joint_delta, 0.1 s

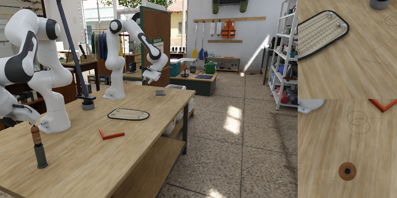R joints -30 11 -32 117 15 87 12, 320 -733 252, -10 56 -82, 98 18 0, 60. L joints -4 -4 -3 147 35 74 29, 401 300 199, -39 -61 -69, -84 54 0, 60. Camera 1134 -1221 605, -40 86 -32, 91 42 -2

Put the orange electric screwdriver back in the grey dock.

R497498498472497531505500 L500500500500500500501500
